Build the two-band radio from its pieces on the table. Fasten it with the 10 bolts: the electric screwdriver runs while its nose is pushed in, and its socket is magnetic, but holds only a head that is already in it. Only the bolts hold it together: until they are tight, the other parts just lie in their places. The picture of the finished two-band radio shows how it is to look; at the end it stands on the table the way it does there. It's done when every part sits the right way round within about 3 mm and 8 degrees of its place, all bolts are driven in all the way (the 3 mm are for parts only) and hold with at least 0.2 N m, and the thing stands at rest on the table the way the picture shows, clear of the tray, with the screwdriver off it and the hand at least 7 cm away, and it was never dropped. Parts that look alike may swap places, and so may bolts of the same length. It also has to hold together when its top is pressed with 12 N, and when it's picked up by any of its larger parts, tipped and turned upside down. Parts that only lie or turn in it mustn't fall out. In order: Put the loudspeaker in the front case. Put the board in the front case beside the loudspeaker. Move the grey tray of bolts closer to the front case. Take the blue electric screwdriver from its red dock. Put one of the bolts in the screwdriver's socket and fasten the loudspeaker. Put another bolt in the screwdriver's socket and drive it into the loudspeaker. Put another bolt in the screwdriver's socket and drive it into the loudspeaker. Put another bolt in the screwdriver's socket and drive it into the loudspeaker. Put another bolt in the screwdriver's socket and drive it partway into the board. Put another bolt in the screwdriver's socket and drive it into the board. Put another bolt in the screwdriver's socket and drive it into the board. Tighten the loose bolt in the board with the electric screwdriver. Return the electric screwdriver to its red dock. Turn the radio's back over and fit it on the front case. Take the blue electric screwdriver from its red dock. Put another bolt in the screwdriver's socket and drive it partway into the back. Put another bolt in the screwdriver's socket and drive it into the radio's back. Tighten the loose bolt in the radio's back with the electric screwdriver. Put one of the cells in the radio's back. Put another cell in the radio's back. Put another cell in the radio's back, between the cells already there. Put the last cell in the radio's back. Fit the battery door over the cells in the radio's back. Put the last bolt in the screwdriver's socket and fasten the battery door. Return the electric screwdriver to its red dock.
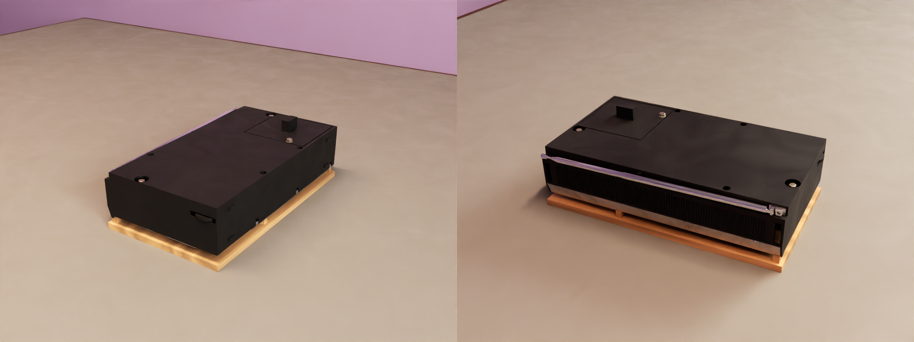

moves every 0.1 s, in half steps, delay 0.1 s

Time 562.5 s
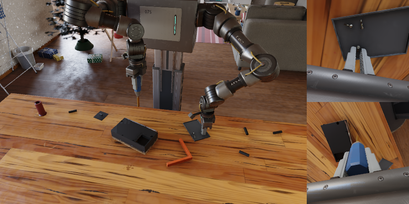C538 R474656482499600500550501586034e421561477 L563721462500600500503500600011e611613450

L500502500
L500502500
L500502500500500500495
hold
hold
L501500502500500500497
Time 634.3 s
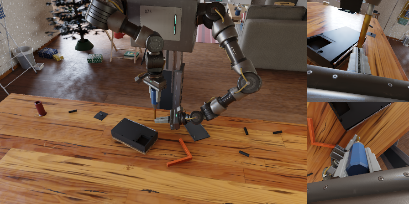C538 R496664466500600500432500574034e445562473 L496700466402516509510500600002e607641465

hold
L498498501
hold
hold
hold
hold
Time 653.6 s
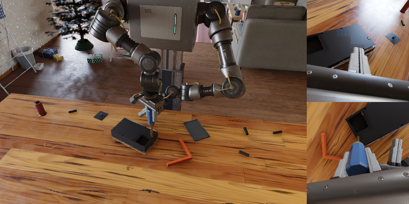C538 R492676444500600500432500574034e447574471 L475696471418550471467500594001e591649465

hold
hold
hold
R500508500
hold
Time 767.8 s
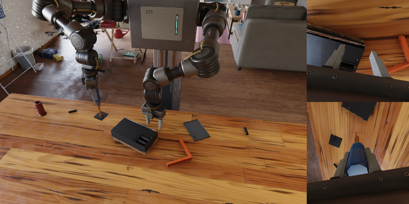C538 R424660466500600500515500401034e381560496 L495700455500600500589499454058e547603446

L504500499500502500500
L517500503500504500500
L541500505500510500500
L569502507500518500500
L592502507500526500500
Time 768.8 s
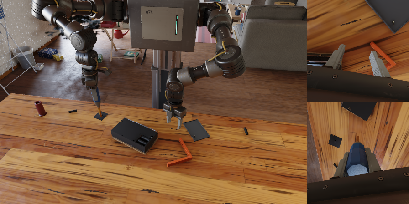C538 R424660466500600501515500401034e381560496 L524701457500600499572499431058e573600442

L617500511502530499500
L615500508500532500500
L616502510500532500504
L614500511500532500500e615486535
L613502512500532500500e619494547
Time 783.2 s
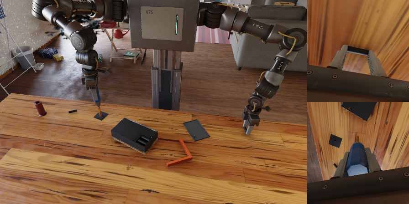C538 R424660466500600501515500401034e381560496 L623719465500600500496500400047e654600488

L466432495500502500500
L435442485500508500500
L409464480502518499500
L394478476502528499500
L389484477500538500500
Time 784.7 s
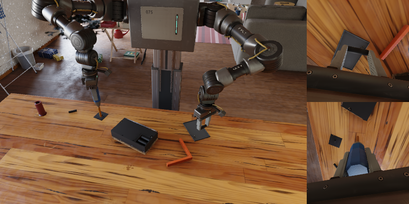C538 R424660466500600501515500401034e381560496 L555700452500600500414501449047e607600449

L383492479500558500500
L386492479500560503500
L391492480500560503500
L393490482498558501500e390484491
L390490481500558500500
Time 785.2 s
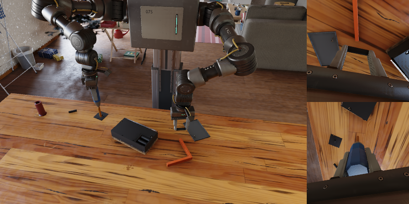C538 R424660466500600501515501401034e381560496 L524697447500600501400500504047e573597442

L387488481500558500500
L388486478500552500500
L388490478498544501500
L391494480498532501500
L401502483498520501500
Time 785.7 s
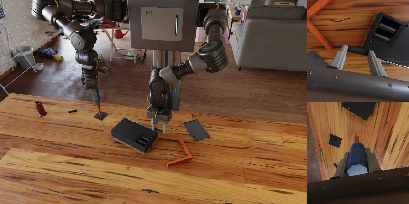C538 R424660466500600500515500401034e381560496 L496695441501600501412500547047e545595445

L427524489498510501500
L456542495
L482548499
L494536499
L502520499500500500500
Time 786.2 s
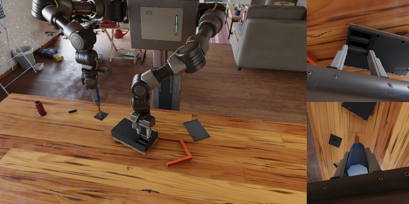C538 R423660466500600500515500401034e381560497 L482701439500600500415500553047e533600451

hold
hold
L501500502
hold
hold
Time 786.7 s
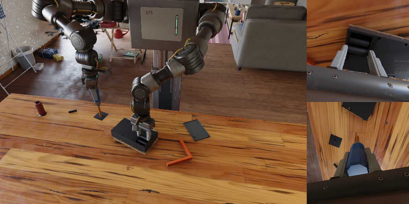C538 R424660466500600500515500401034e381560496 L482704439500600500415500553047e532602452

hold
hold
hold
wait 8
L501502502
L501506502
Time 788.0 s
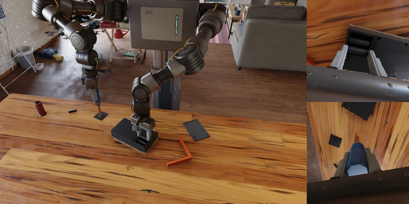C538 R424660466500600501515500401034e381560496 L482704439500600500415500553047e532602452

L501508502
L501508502
L501506502
L503506500
L502506499
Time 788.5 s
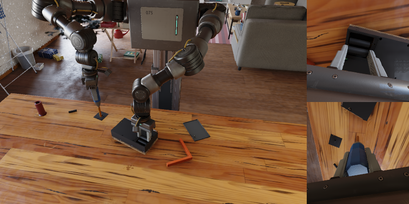C538 R424660466500600501515500401034e381560496 L482706440500600500415500553047e532604452

L500508500
hold
hold
hold
hold
hold
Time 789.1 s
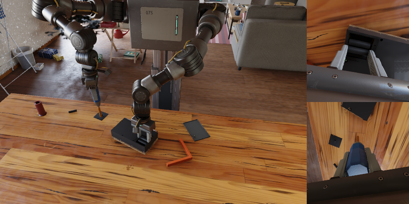C538 R424660466500600501515500401034e381560496 L482707439500600500415500553047e532605452

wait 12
L500500500500500500514
L500500500500500500511
hold
L501500502
hold
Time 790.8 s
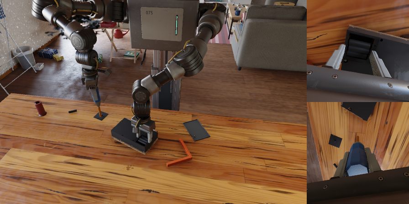C538 R424660466500600501515500401034e381560496 L482707439500600500415500553058e532605452

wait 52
L500498500
L501492502
L501484502
L502472499
L502466499
L500470500
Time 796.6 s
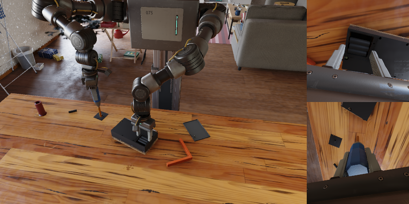C538 R424660466500600501515500401034e381560496 L482704439500600500415500553058e533603452

L501480502
L500488500
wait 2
L501500502
hold
B500500497
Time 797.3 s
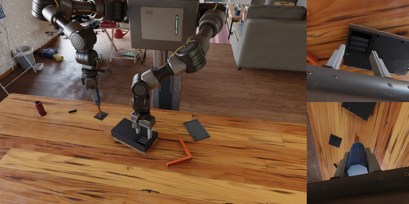C538 R424660466500600501515500401034e381560496 L482700439500600500415500553058e533599450

R493498507500502500500 L490500503500502500500 B500500486
R478498521500506500500 L471500508500506500500 B500500469
R459498539500512500500 L449500518500512500500 B500500453
R450498551499514498500 L436498524499514498500 B500500441
R454498553499514498500 L440498526497514500500 B500500432
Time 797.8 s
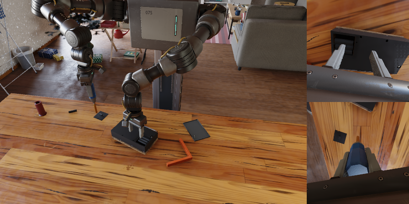C538 R410660480500600501499501400034e368561521 L464700445500600501424499565058e511600454

R470496544500510500500 L458498523498510501500e457496536 B500500429
R487496527501506502500 L478498514500508500500 B500500431
L497498502500502500500 B501500437
R510498490501498502500 L513500493 B501500447
R515496469500494500500 L525500480501494502500 B501500461
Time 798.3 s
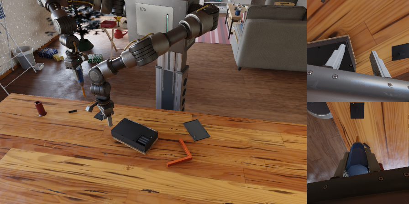C538 R389660514501600500471500404034e359561557 L431700465501600500446500584058e484600464

R520496453500490500500 L536500469500490500500 B500500477
R525496442500488500500 L547500459500486500500 B501500489
R524496445501488502500 L545498463501488502500 B503500489
R515496469 L525500480 B506500478
R496498508500502500500 L492500506500502500500 B508500462
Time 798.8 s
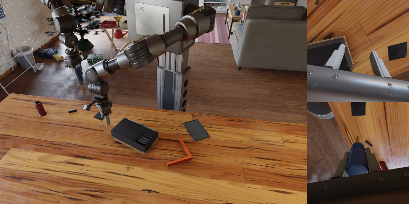C538 R389660514500600501470501405034e362560559 L430700465501600500447500585058e482599456

R480500544499510498500 L466500532499508498500 B510500449
R476500562499512498500 L457498543499512498500 B513499439
R484498559499510498500 L465498543499512498500 B515499430
R493496542500510500500 L474498532498510501500 B516499425
R501496529501508502500e503498535 L485500523501508502500 B516499421
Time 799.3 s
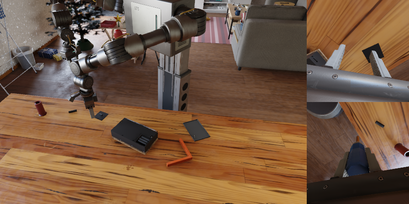C538 R376660542501600500449501414034e358561591 L405700483501600500469500595058e455599467

R504496522501506502500 L490498517 B517499418
R501498519 L495498516500504500500 B517499419
R499496508 L494496509 B517499423
R499498496 L500502497498498501500 B515499429
R500496480500496500500 L507500483500496500500 B513499437
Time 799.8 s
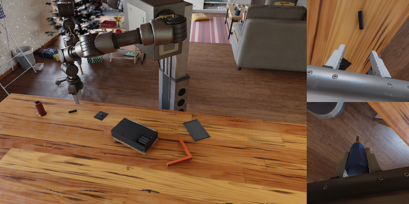C538 R370660579501600500424501435034e367561631 L379700515501600500500500600058e424600485

R498496467500494500500 L512498469500494500500 B510499449
R495496456500490500500 L514498458500490500500 B508500463
R490496448500488500500 L515500449501488502500e499490444 B506500476
R485496442500488500500 L513500443501488502500
R485496442501488502500 L512500442500488500500
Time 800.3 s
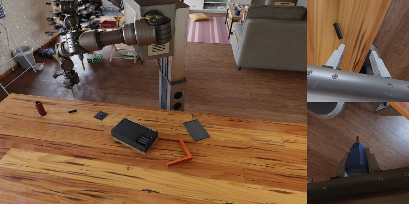C538 R368660590501600500418501443034e373560641 L371700525500600500510500600058e408599486

R492498449501490502500 L515500452502488499500
R497496465498492501500 L511498467
R498496484 L508498484500496500500
R499498498
R500498503500500500500
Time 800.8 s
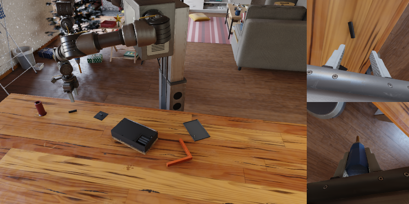C538 R366660580501600500422501437034e371560634 L373700516500600500503500600058e408598478

hold
hold
hold
hold
hold
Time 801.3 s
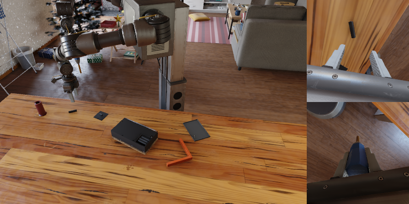C538 R366660580501600500422501437034e371560633 L373700516500600500503500600058e408598478

hold
hold
L500500497500492500500
L500502497500482500500
L499504496500462500500
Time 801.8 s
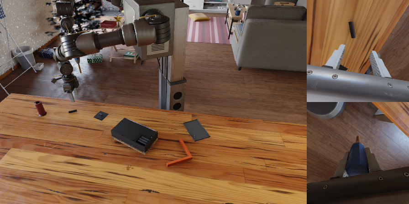C538 R366660581501600500422501437034e371560633 L373700516500600500501500600058e408598478

L498506494500442500500
L494506492500428500500
L494508492500420500504
L494508492500416500500
L495508494498414501500
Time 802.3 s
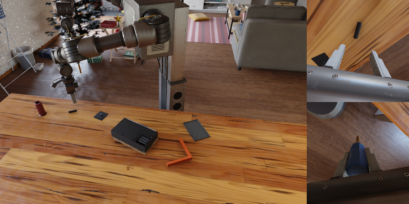C538 R366660581501600500422501437034e371560633 L372701515501600500454500589058e409603477

L495508494498414501500
L495510494500416500500
L494510492500418500500
L494510492500416500500
L495508494500416500500
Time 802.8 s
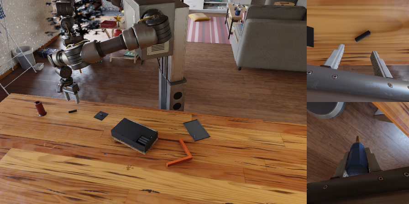C538 R366660581501600500422501437034e371560633 L370704513501600500406501534062e411610476

L498510494500416500500
L495518494498428501500
L494528492498444501500
L495532494500468500500
L498534494500486500500
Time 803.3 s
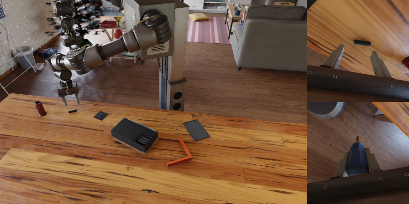C538 R366660581501600500422501437034e371560633 L369708511500600500404500470062e413616478

L499524498
hold
L500500500
hold
hold
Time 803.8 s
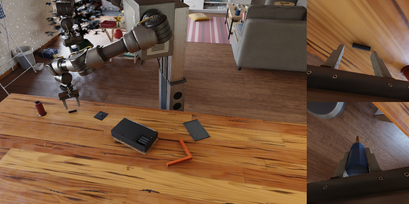C538 R366660581501600500422501437034e371560633 L369713511501600500407500465062e414619480

hold
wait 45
L500500500501506502500
L500500500501514502500
L499500498500528500500
L499500498500542500500
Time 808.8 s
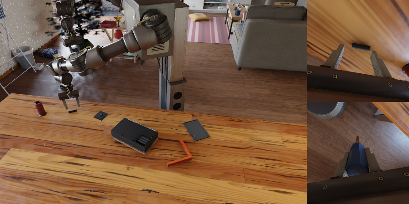C538 R366660581501600500422501437034e371560633 L368713511500600500404500471062e414619479

L500500500500556500500
L501502502500564500500e492482503
L500500500500568500500
L499500498500566500500
L502500499500566500500
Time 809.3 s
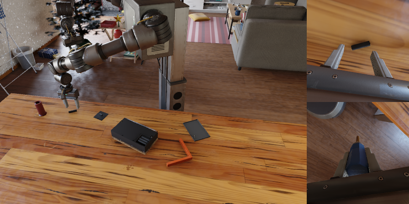C538 R366660581501600500422501437034e371560633 L368713511500600500402500521062e412616480

L500502500500566500500
L500502500500568500500
L499502498500568500500
L499500498500568500500
L500502500500568500500
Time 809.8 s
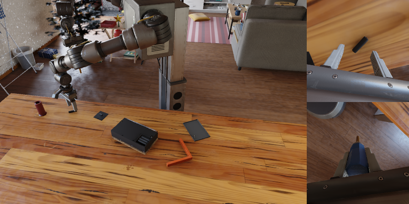C538 R366660581501600500422501437034e371560633 L368714510500600500430500572062e411613481

L501502502500568500500
L500500500500566500500
L497500500500566500500
L499500498500566500500
L499502498500568500500e500500500
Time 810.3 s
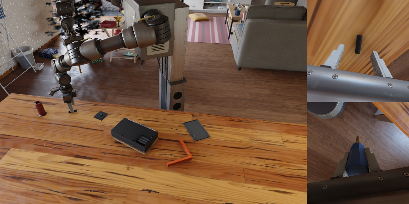C538 R366660581501600500422501437034e371560633 L368714511501600500482500598062e410610483

L499500498500568500500
L500502500500568500500e503506500
L497500500501568502500
L500502500500568500500e503508500
L499502498500568500500
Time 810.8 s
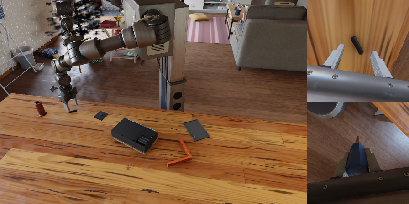C538 R366660581501600500422501437034e371560633 L367715510500600500545500589062e410609484

L500502500500568500500e502506503
L499502498500568500500e503504500
L500502500500566500500
L500504500500566500500e501504502
L498506501500552500500
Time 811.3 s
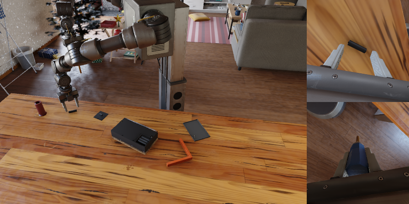C538 R366660581501600500422501437034e371560633 L367715510500600499584500555062e410610484

L498514501500536500500e505520511
L500520500500518500500
L500520500500506500460
L500514500500502500460
L500506500500500500460
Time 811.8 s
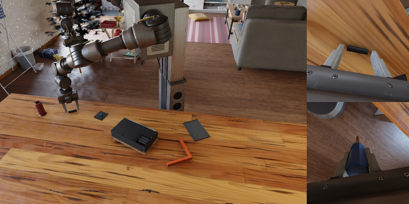C538 R366660581501600500422501437034e371560633 L366719510500600500594500535058e412615488

L500502500500500500460
L502500499500500500490
L500500500500500500490
L500500500500500500490
hold
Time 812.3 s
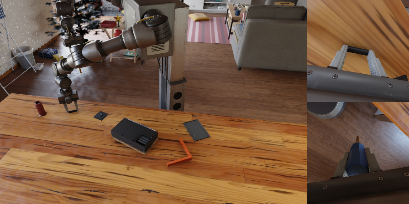C538 R366660581501600500422501437034e371560633 L366720510500600499594500534047e412615488

hold
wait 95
L502488499
L503474498
L513448491
L529432479500498500500e492450417
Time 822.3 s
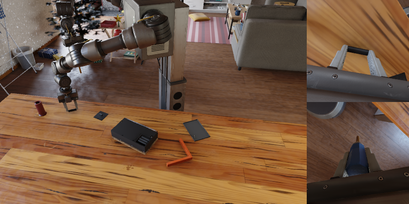C538 R366660581501600500422501437034e371560633 L367716510500600499594500534047e411613486

L555438460500490500500
L580460444502480499500
L593478435502464499500
L595486433502452499500
L596490435502442499500
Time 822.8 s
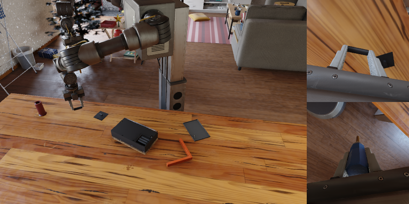C538 R366660580501600500422501437034e371560633 L385705497499600500584501554047e415604454

L602490433500434497500
L602490433499432498500
L602490433499432498500
L602488433500430500500
L599488433502430499500e569498418
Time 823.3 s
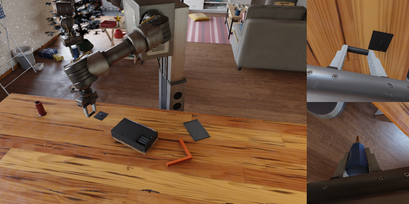C538 R366660581501600500422501437034e371560633 L407702482500600500546500589047e426606434

L599490433500430497500
L596492435500430497500
L596490438499432498500
L595488436500432500500
L595488436500432500500
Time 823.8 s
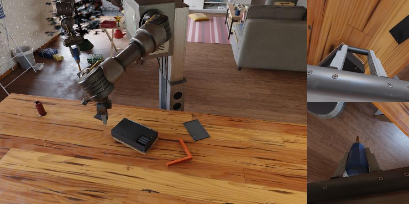C538 R366660581501600500422501437034e370560633 L432699466500600500488500599047e445606414

L595488433500430500500
L599488433500430500500
L602490433499432498500e624476447
L604488432499438498500
L597486432500446500500
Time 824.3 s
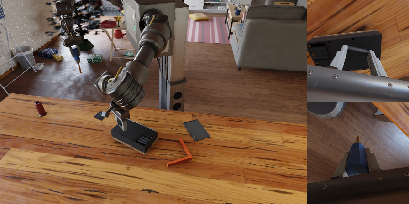C538 R366660580501600500422501437034e370560633 L458696448500600500430500572047e479601396

L596488435500456500500
L591494441500470500500
L569516455500484500500
L545540470
L521548485500498500500
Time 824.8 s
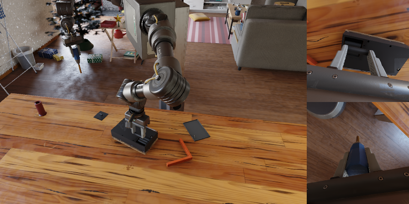C538 R367660580501600500422500437034e370560633 L477697435500600500415500553047e508596393

L507540493
L499524498
hold
hold
hold
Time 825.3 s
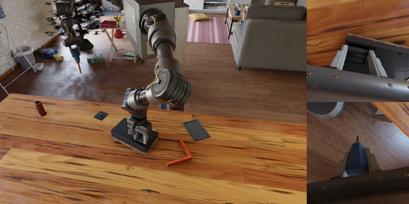C538 R366660580501600500422501437034e370560633 L478704434500600500415500553047e510598393

L500500500
hold
hold
hold
hold
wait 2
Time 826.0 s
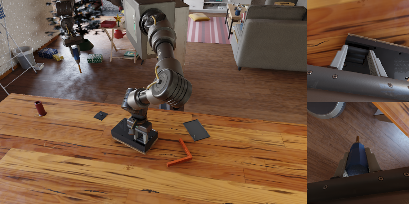C538 R366660580501600500422501437034e370560633 L478704434500600500415500553047e510598393

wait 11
L500502497
L499506496
L499508496
L499508498
L500506500
L501506502
